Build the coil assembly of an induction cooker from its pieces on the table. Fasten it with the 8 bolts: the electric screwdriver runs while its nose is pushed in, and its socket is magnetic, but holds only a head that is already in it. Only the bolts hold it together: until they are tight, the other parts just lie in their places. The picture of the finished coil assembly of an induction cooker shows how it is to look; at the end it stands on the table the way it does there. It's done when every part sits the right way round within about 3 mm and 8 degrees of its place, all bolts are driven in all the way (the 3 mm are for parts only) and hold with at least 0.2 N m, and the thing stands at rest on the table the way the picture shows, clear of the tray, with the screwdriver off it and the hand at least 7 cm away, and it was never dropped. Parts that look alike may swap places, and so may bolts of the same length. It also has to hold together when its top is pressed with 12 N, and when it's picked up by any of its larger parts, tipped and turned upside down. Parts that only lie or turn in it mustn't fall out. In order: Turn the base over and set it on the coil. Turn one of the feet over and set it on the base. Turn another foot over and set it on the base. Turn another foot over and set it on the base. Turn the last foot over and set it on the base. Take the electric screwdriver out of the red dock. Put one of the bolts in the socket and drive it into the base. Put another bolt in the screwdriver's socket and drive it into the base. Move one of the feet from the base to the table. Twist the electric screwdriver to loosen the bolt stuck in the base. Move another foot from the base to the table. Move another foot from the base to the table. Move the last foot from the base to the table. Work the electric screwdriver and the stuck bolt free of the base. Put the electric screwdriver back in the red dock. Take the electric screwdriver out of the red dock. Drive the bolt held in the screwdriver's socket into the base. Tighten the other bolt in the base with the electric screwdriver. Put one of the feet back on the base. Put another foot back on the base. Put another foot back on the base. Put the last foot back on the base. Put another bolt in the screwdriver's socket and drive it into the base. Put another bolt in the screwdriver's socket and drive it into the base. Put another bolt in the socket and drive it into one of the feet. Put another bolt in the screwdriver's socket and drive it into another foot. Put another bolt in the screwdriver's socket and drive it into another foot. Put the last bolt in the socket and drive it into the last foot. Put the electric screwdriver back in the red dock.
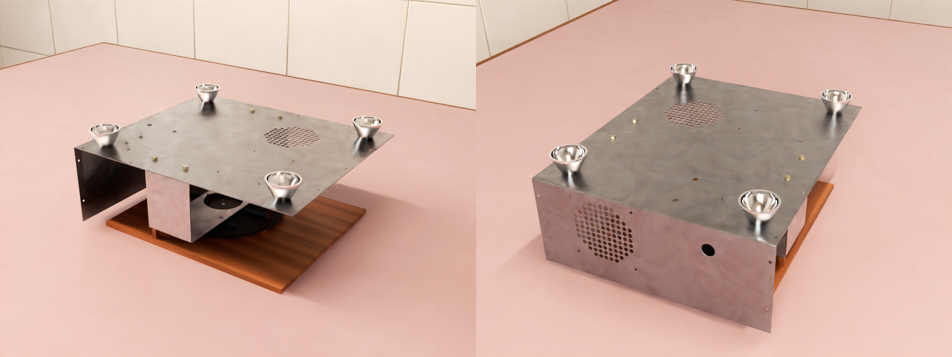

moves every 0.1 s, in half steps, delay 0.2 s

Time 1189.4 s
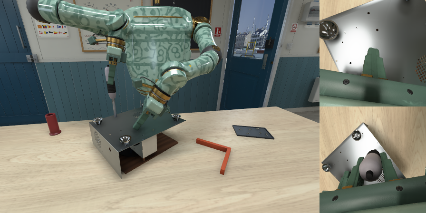C521 R453531393479597485472508596031e394464409 L480564364442581496492500600000e557508422

hold
hold
hold
hold
hold
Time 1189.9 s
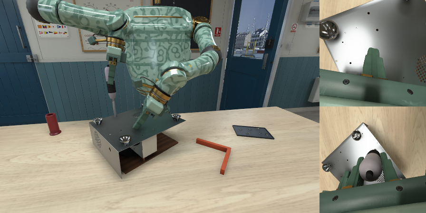C521 R453531393480597485472509596031e393464409 L480564364442581496492500600000e557508422

hold
hold
hold
R498488501495502496500
R499488503
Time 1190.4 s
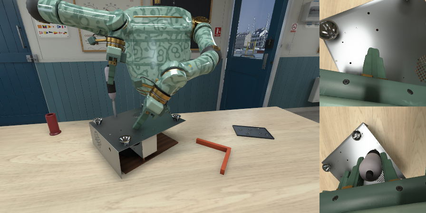C521 R453531393480597485473509596031e393464409 L480564364442581496492500600000e557508422

R499488503492500495500
R498488504
R498488504491500496500
hold
R499488503492500495500
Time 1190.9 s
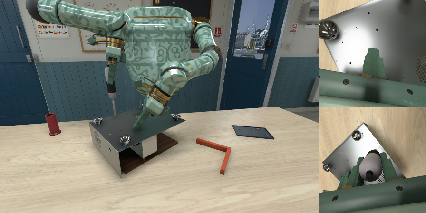C521 R453531394480597484473511596031e393464409 L480564364442581496492500600000e557508422

hold
hold
hold
hold
hold
